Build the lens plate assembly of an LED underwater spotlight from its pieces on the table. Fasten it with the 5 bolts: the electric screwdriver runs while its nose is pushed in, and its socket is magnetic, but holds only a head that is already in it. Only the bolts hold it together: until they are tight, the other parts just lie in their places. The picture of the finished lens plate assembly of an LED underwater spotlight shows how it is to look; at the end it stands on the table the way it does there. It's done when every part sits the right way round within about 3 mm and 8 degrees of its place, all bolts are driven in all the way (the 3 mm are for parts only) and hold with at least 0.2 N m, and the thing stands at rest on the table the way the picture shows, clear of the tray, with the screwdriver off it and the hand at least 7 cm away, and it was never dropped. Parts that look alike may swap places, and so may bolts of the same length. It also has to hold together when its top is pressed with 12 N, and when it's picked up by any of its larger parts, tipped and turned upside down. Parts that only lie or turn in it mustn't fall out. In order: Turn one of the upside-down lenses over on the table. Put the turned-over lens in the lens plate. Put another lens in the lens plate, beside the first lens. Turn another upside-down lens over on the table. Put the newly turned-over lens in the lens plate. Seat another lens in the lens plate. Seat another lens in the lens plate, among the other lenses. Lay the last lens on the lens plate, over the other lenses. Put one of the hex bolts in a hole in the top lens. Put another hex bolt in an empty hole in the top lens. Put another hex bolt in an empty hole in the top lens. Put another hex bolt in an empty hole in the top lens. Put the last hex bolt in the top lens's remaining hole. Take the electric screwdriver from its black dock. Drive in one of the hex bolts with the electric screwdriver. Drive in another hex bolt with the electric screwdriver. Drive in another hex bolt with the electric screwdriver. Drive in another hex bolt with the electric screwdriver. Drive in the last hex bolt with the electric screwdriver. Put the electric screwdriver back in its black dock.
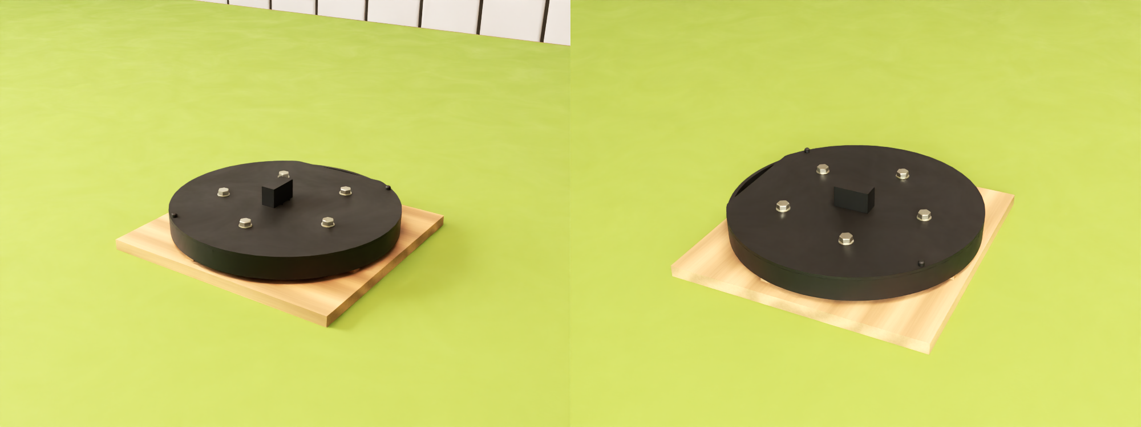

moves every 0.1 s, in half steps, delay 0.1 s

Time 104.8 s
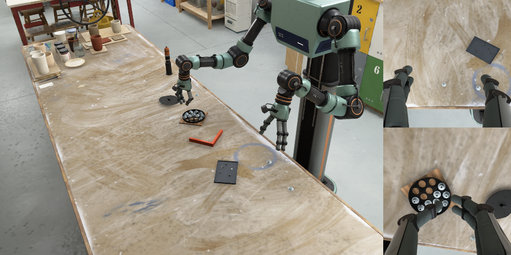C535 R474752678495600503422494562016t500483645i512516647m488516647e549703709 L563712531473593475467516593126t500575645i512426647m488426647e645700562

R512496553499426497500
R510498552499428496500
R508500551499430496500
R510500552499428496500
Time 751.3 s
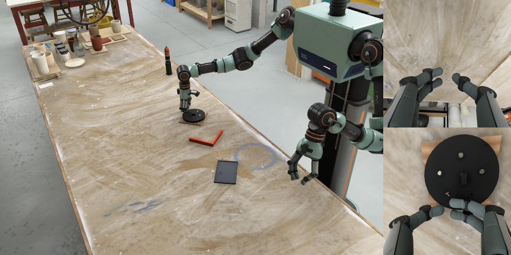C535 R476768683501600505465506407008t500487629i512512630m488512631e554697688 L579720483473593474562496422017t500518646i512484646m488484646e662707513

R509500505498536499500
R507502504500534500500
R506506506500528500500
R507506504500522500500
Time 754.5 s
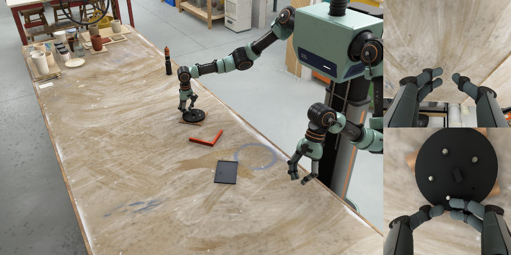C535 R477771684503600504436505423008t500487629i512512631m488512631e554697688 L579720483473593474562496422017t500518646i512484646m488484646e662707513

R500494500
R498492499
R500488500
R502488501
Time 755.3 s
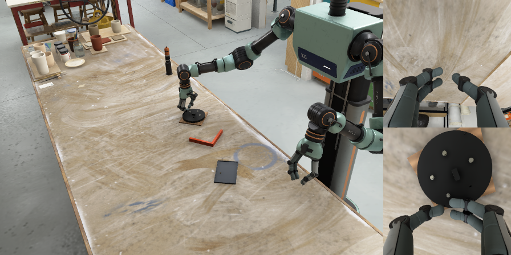C535 R477768684503600504436506423008t500487629i512512631m488512631e554697689 L579720483473593474562496422017t500518646i512484646m488484646e662707513

hold
hold
hold
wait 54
R502494501t500498500i500502500m500502500
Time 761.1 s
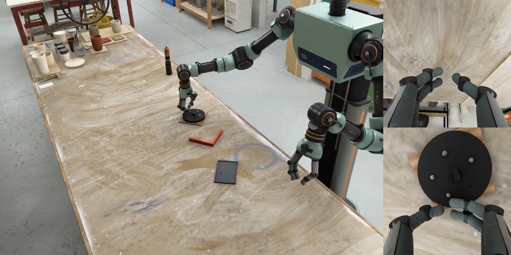C535 R477768684503600504436506423008t500487629i512512631m488512631e554696689 L579720483473593474562496422017t500518646i512484646m488484646e662707513

R502486501
R503474497500502500500
R504462489499504502500
R506456477497504501500
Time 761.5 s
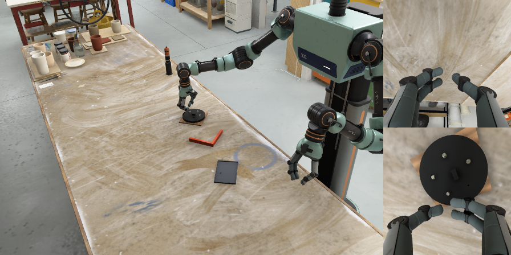C535 R477764684503600504435505424012t500485629i512513631m488514631e554696690 L579720483473593474562496422017t500518646i512484646m488484646e662707513

R510458459497506501500
R511466441498506499500
R514480420500506500500
R513488410499506502500
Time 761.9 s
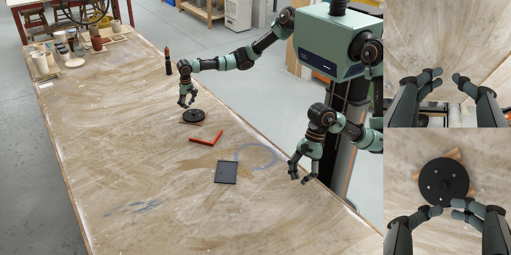C535 R479757674503600503432504426012t500485629i512514631m488514631e555698690 L579720483473593474562496422017t500518646i512484646m488484646e662707513

R515496406497506501500
R515496404497506501500
R516498402500506500500
R515500404499506502500
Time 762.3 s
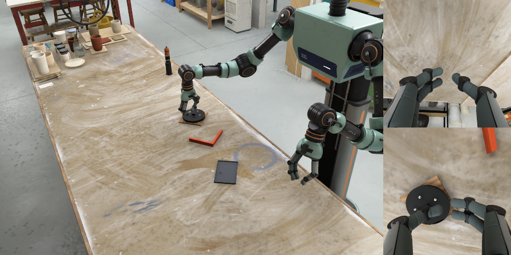C535 R481756654502600502429503429012t500485629i512514631m488514631e556702678 L579720483473593474562496422017t500518646i512484646m488484646e662707513

R516500400497506501500
R516500402497506501500
R513498403499506502500
R515500404499508502500
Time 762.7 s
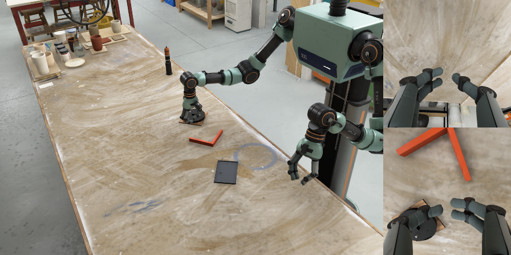C535 R484757634501600501426502433012t500485629i512514631m488514631e557704664 L579720483473593474562496422017t500518646i512484646m488484646e662707513

R515500406
R513500410497506501500
R512498420497506501500
R511498434
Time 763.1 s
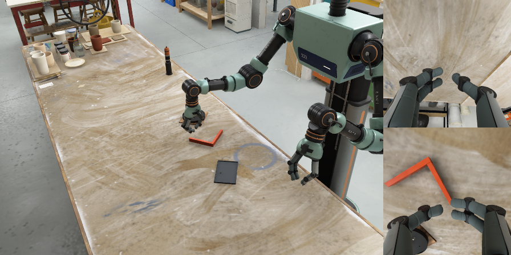C535 R487757614500600500423500436012t500485629i512514631m488514631e558703650 L579720483473593474562496422017t500518646i512484646m488484646e662707513

R509496454500502500500
R509496473500502500500
R506496489
R503498499
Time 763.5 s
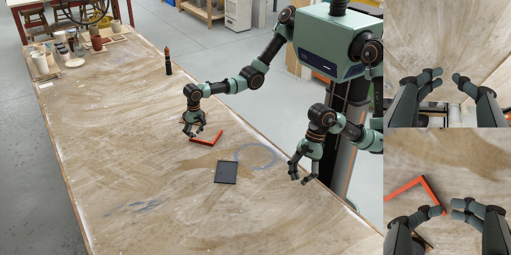C535 R488756605500600500422500438012t500485629i512514631m488514631e559701642 L579720483473593474562496422017t500518646i512484646m488484646e662707513

hold
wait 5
B500503500
B500513500
B500527500
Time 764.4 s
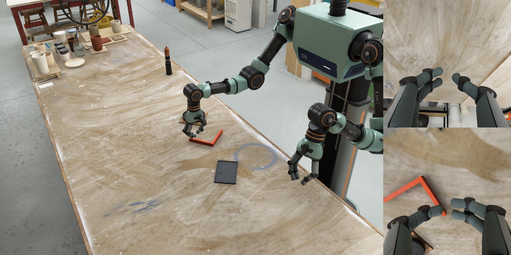C535 R488756605500600500422500438012t500485629i512514631m488514631e559701641 L579720483473593474562496422017t500518646i512484646m488484646e662707513

B501542499
B501553499
B501561499
B501564500
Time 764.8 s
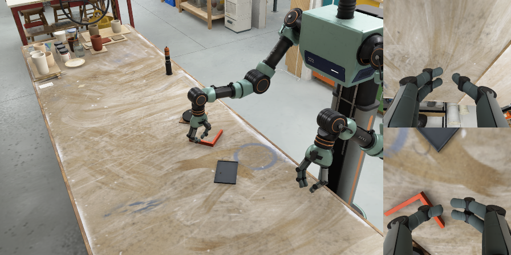C535 R495757592500600500422500438012t500485629i512514631m488514631e566701628 L585720470473593474562496422017t500518646i512484646m488484646e669707499

B501564499
B501559499
B500549499
B500539500
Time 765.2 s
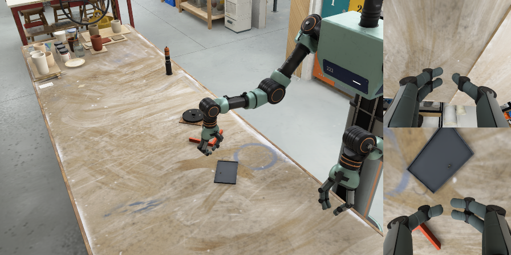C535 R507756568500600501422500438012t500485629i512514631m488514631e578701605 L597720445473593475562497421017t500518646i512484646m488484646e680707476

B500525500
hold
hold
hold
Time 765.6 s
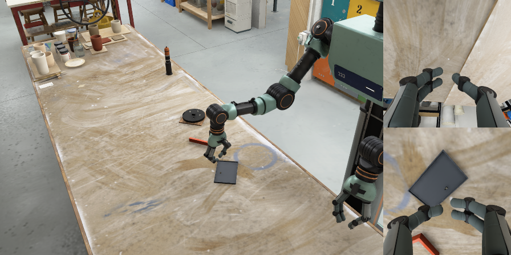C535 R512756558500600501422500438012t500485629i512514631m488514631e583701595 L603720435473593475562497421017t500518646i512484646m488484646e685707466

hold
hold
hold
hold
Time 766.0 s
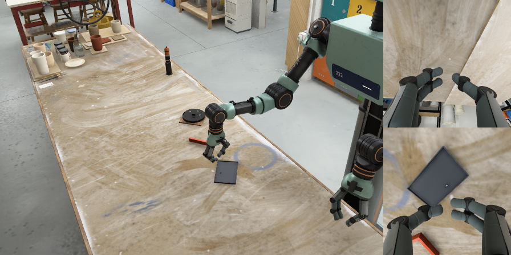C535 R511757559500600500422500438012t500485629i512514631m488514631e583701595 L602720436473593474562496421017t500518646i512484646m488484646e685707466

hold
hold
hold
hold
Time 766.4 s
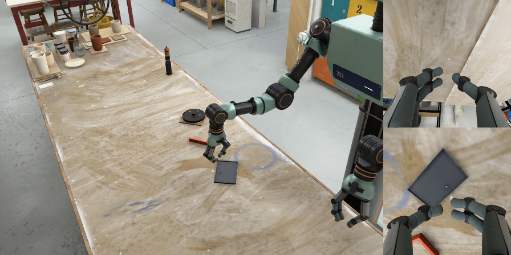C535 R512756559500600500422500438012t500485629i512514631m488514631e583701595 L602720436473593474562496421017t500518646i512484646m488484646e685707466

hold
hold
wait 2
R501500503
R502510501
